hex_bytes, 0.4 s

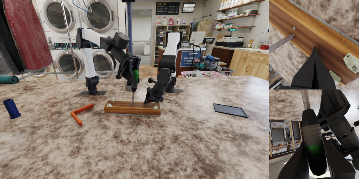R 2 212 569, 64 56 -53, 64 1 77, 33. L 54 345 590, -55 82 -14, 83 56 2, 0. Camera 1167, 0 41 91, 100 1 0

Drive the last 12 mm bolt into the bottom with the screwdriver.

8437ED7817F06FF819B2A800800800800800800FFF
